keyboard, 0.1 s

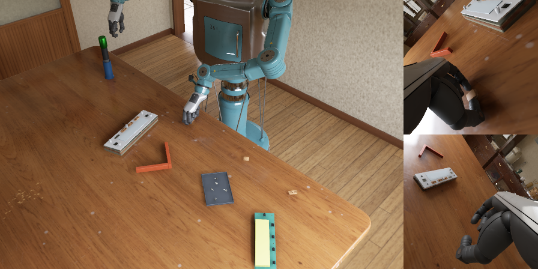R -380 782 1624, 0 100 0, -30 0 -95, 15, tips 17 26 107, 17 68 108, 6 43 74. L -55 1049 1332, 0 100 0, 54 0 84, 10, tips 17 -29 106, 18 -65 107, 7 -44 73. Base. Camera 1044, -1 64 77, 100 1 0

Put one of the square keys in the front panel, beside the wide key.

L> x4 middle 0 0 -1
